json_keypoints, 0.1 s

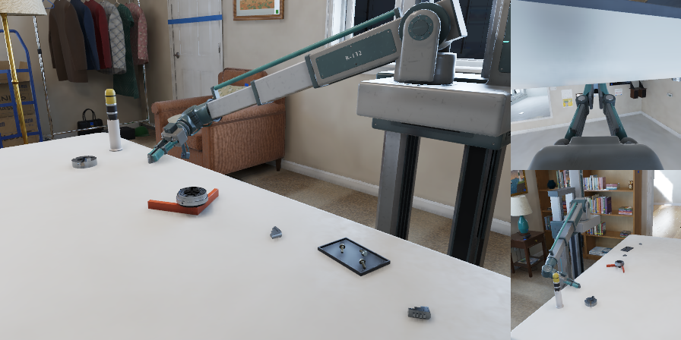R 420 -709 21, 89 21 -41, -23 97 1, 7. Base. Camera 1106 475 405, -66 -68 -31, -72 70 0
{"arm": {"points": [313.9, -734.3, 70.6, 423.5, -721.7, 21.4, 417.2, -695.6, 21.5]}, "base": [0.0, 0.0, 0.000]}

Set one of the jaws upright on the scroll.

{"arm": {"points": [314.5, -733.1, 82.9, 423.1, -716.8, 33.5, 418.3, -697.0, 33.7]}}
